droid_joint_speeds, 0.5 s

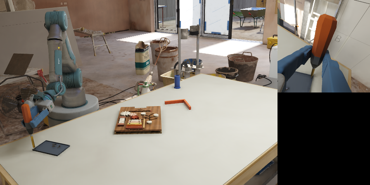R joints 41 18 136 -147 47 -15, 394 -454 145, 37 -86 -35, -92 -39 1, 33. Torso joints 16. Base. Camera 1688 -878 713, -71 62 -34, 67 74 -5

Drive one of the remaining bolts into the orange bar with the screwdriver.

[0.00, 0.00, 0.03, -0.03, 0.01, 0.03, 0.78, 0.000, 0.000, 0.000, 0.000]
